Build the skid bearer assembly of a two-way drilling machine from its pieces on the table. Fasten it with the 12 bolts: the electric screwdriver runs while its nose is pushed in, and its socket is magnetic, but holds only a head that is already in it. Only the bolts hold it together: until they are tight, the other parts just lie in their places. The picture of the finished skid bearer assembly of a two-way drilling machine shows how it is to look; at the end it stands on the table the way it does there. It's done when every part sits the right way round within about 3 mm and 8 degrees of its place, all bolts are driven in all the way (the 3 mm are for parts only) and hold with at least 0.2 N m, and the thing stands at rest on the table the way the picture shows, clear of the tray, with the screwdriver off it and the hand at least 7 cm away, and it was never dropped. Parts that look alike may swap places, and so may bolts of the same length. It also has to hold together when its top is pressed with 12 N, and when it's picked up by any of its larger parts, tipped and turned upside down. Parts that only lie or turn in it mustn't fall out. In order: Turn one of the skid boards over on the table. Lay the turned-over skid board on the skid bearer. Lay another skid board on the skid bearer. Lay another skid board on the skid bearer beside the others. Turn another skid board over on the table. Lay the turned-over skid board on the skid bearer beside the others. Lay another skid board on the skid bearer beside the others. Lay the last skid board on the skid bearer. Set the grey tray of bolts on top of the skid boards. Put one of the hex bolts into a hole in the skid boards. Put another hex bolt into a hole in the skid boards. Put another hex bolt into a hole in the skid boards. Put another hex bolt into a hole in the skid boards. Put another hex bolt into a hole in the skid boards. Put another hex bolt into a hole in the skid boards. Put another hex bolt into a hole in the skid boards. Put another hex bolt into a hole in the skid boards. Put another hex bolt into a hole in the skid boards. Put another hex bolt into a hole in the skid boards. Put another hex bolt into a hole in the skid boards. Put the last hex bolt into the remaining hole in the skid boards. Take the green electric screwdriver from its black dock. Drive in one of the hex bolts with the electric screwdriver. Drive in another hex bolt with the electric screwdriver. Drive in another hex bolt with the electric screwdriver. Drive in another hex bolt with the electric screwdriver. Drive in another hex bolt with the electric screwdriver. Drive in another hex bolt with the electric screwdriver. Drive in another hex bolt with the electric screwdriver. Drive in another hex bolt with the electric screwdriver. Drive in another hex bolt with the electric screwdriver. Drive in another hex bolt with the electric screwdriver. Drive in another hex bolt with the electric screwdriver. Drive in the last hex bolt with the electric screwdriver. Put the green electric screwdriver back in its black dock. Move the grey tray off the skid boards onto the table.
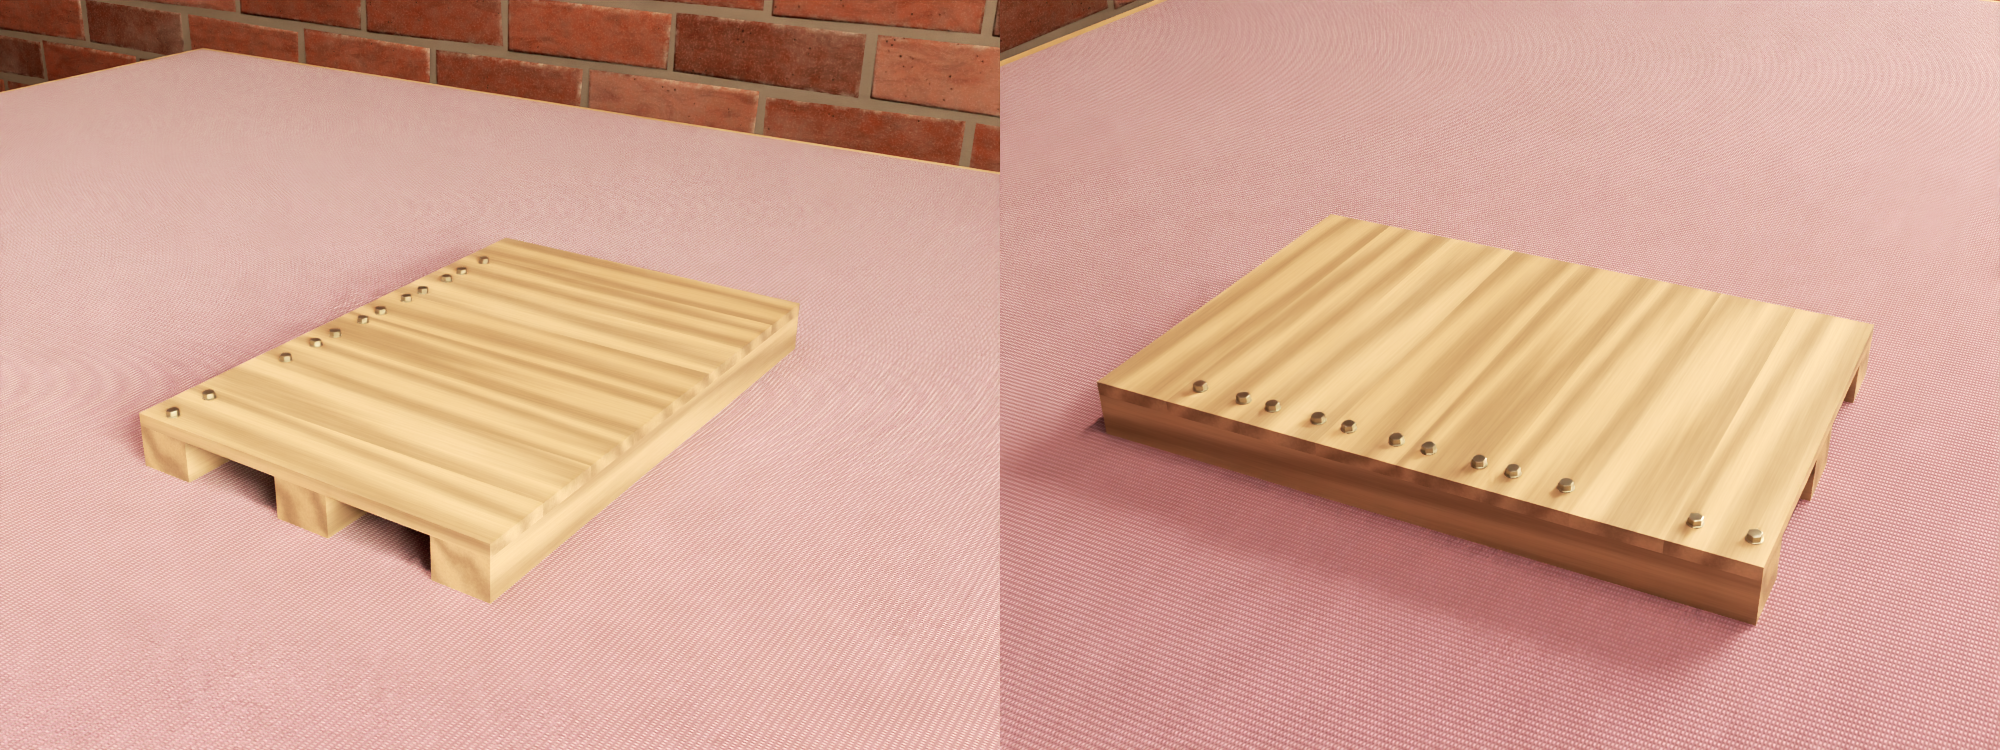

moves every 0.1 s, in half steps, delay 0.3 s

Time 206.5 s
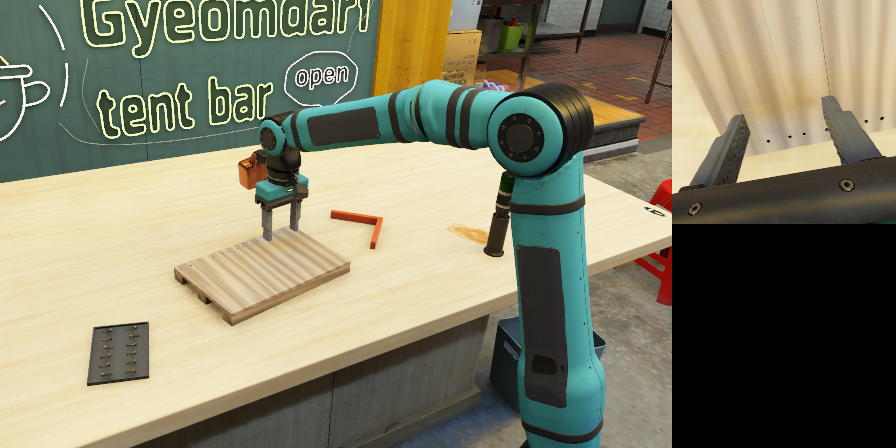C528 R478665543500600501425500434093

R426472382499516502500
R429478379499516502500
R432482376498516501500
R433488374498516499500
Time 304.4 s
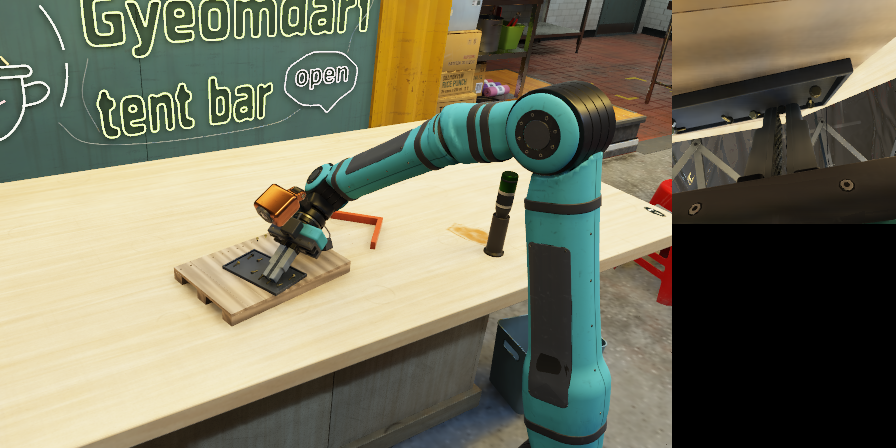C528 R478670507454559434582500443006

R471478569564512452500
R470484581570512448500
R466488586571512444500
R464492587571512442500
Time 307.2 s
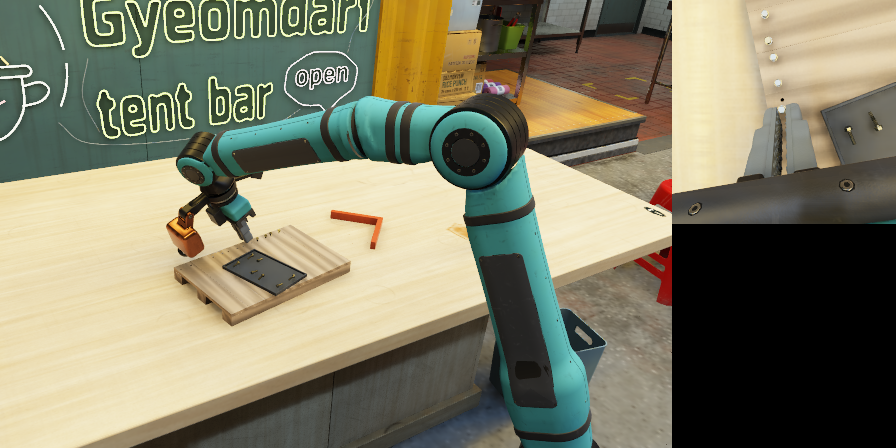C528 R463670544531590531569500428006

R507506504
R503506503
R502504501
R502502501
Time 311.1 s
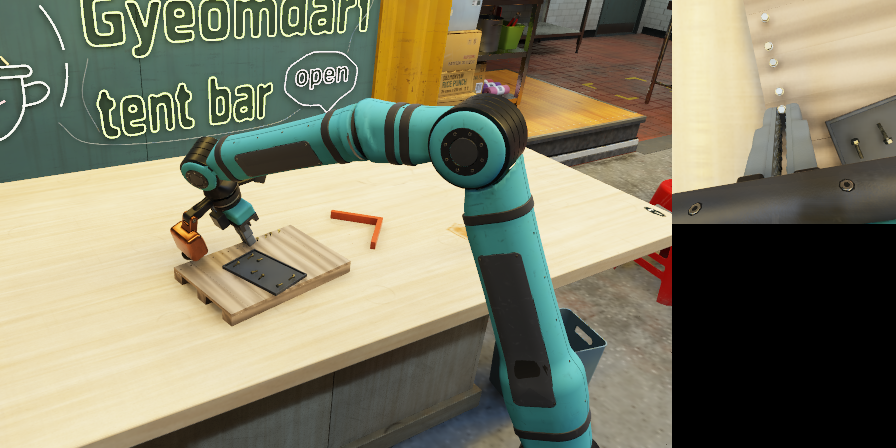C528 R464673546531590530569500428006

hold
R502498499500500500514
R502498499500500500508
hold
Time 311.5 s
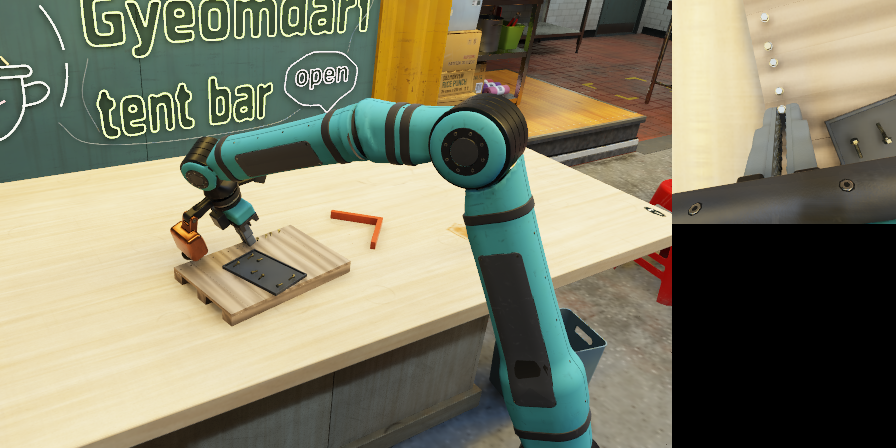C528 R464673545531590531569500428006

hold
hold
hold
hold
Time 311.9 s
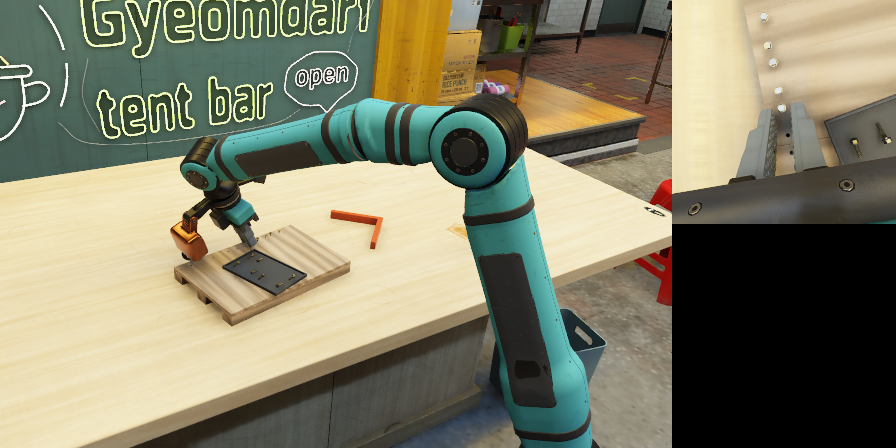C528 R464673545531590531569500428014

hold
hold
hold
hold
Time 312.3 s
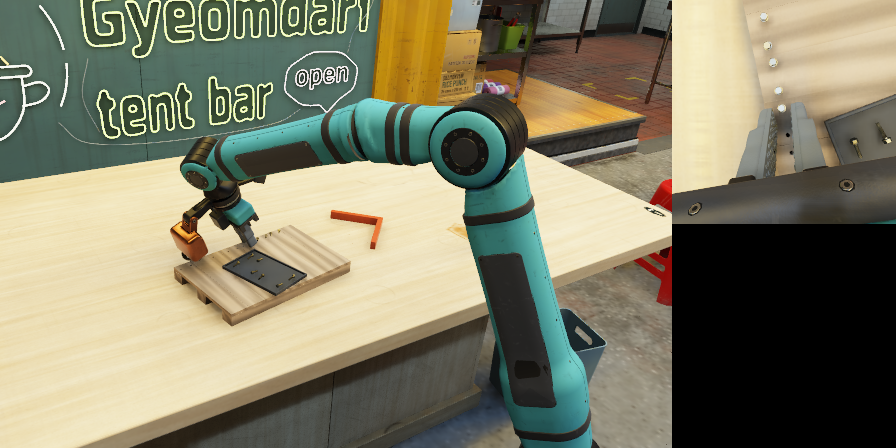C528 R464673545531590531569500428014

hold
hold
hold
hold
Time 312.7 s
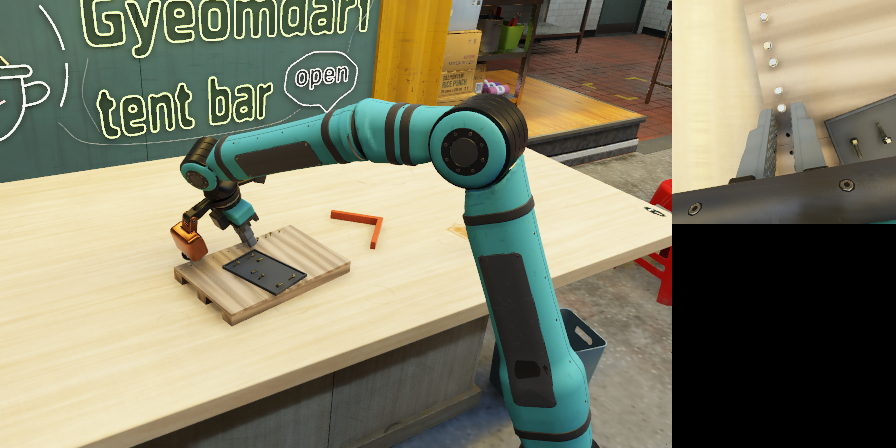C528 R464673545531590531569500428014

hold
hold
hold
hold
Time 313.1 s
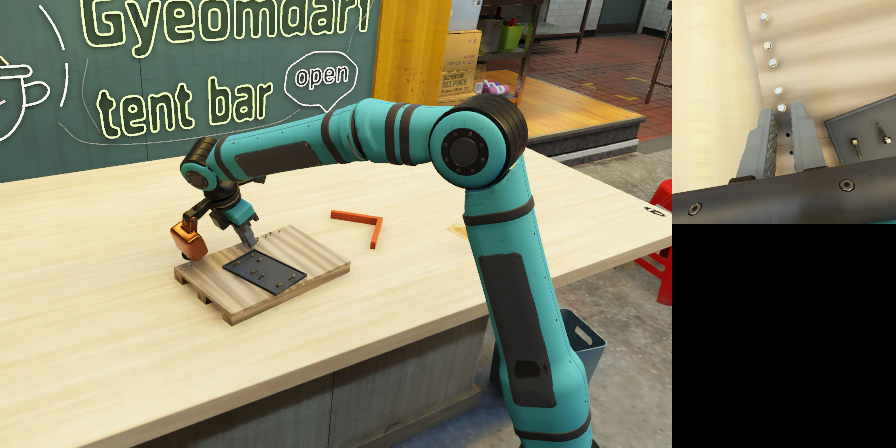C528 R464673545531590531569500428014

hold
hold
hold
hold
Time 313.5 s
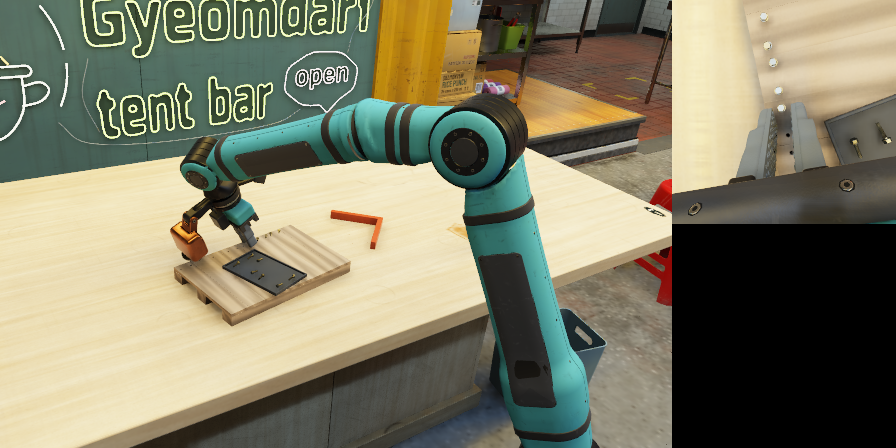C528 R464673545531590531569500428014

hold
hold
R504496499
R504492499
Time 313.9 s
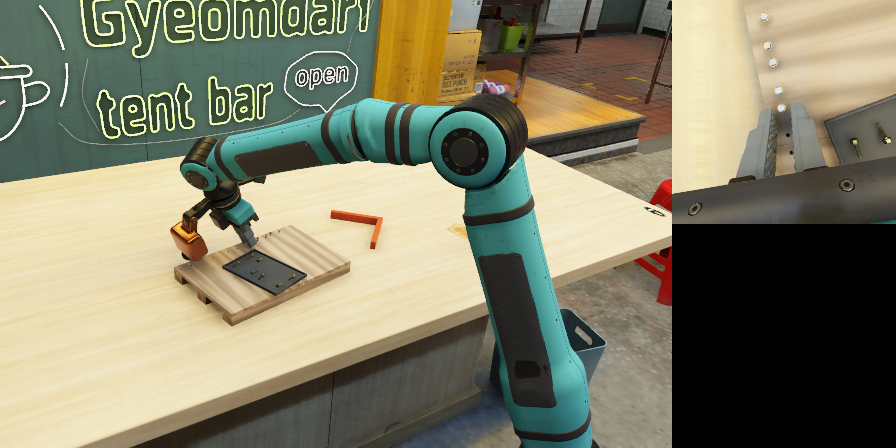C528 R464673545531590531569500428014

R502484499
R501474498
R502466494496498505500
R504460487490498512500
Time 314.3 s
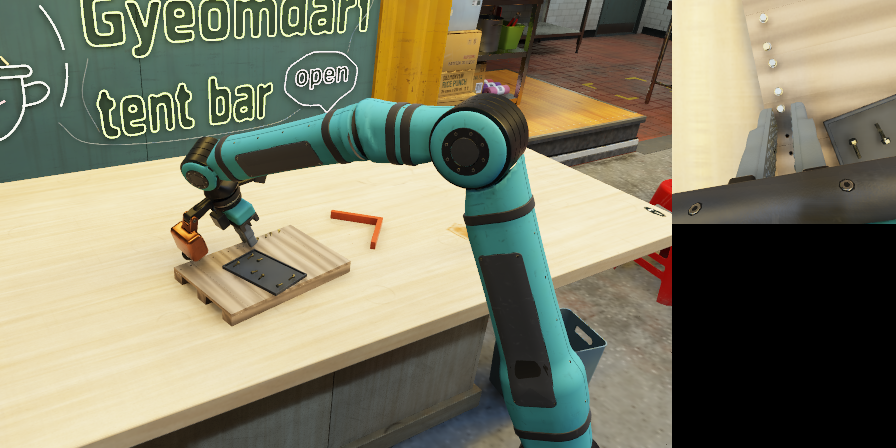C528 R464672545531590531569500428014

R510460474479494523500
R516460459465492534500
R521468444451488546500
R520474431442486554500
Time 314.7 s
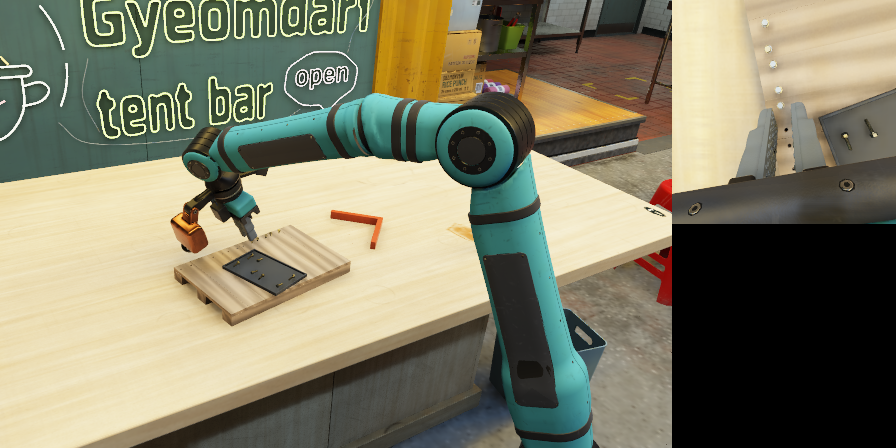C528 R465666543524594525570501429014

R520480425435486558500
R521486423432484559500
R521490423429484558500
R523494423429484558500
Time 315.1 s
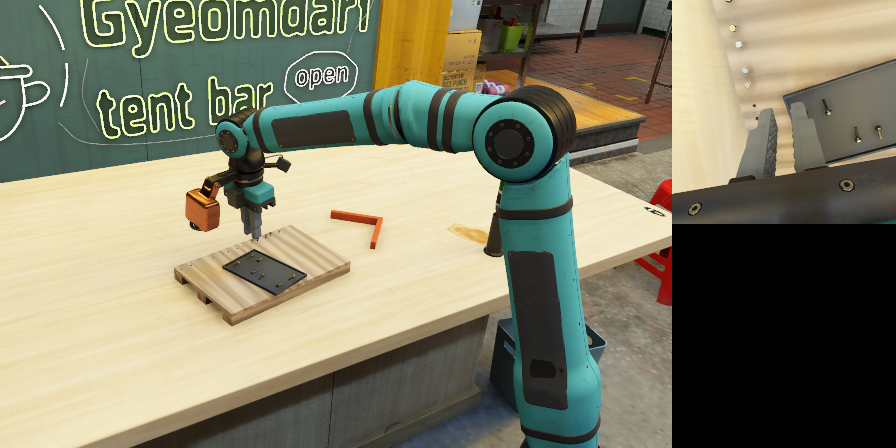C528 R468663533499600499575500434014

R523498423427486556500
R523504423428486552500
R520508433436488546500
R516512444448490537500
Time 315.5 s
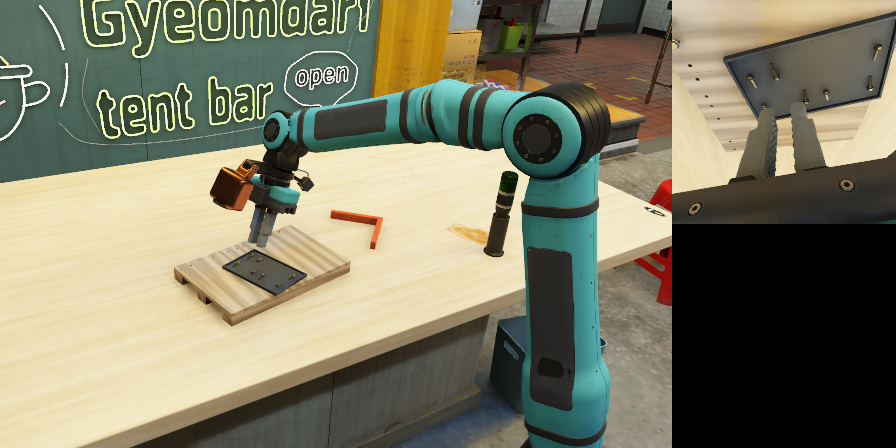C528 R471662521471587460581500441014

R511514462464492525500
R509514478477494514500
hold
R503504497
